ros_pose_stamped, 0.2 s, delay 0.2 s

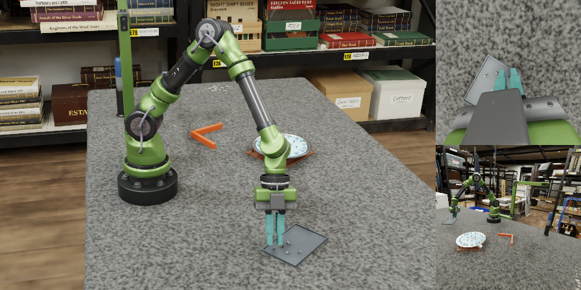R 264 -352 799, -7 -36 -93, -98 18 0, 12. Camera -90 -1337 1534, 19 88 -43, 98 -21 1
pose: {position: {x: 0.2636, y: -0.3517, z: 0.7992}, orientation: {x: 0.630, y: -0.754, z: 0.120, w: 0.145}}
gripper: {position: 0.0122}

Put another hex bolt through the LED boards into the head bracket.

pose: {position: {x: 0.2636, y: -0.3515, z: 0.7980}, orientation: {x: 0.641, y: -0.744, z: 0.122, w: 0.144}}
